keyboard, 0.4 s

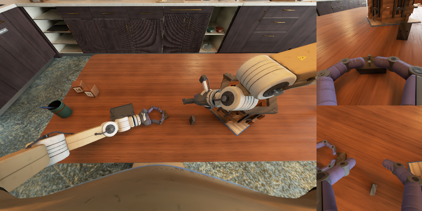R 158 403 324, -25 75 61, 92 -1 38, 48, tips 0 -33 146, 0 32 146. L 27 548 326, 90 18 40, 41 0 -91, 15, tips 0 16 130, 0 -15 131. Base. Head 0 55. Camera 582, 0 82 57, 100 0 0

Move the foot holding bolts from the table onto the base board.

R> a43 f37 s5 k4 l1 L> a44 r58 s2 k3 j6 x1
